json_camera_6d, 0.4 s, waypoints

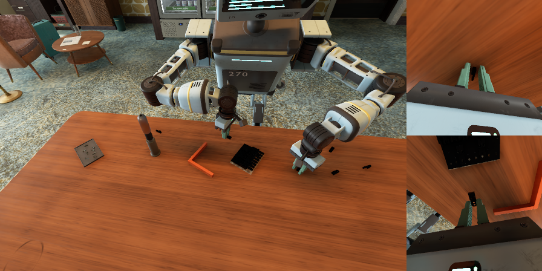R 102 -5 862, 4 66 75, -57 63 -53, 12. L 396 139 793, 5 67 74, -53 -62 59, 20. Base. Camera 717, -5 -67 -74
{"right": {"position": [0.102, -0.005, 0.862], "rotation": [0.819, 0.403, -0.407, -0.571, 0.630, -0.526], "gripper": 0.012}, "left": {"position": [0.396, 0.139, 0.793], "rotation": [-0.849, 0.421, -0.319, -0.526, -0.616, 0.587], "gripper": 0.020}, "base": [0.000, 0.000, 0.000]}

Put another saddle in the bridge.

{"right": {"position": [0.179, 0.014, 0.856], "rotation": [0.792, 0.432, -0.432, -0.609, 0.611, -0.506], "gripper": 0.010}, "left": {"position": [0.396, 0.139, 0.793], "rotation": [-0.849, 0.420, -0.320, -0.526, -0.616, 0.586], "gripper": 0.020}, "base": [0.000, 0.000, 0.000]}
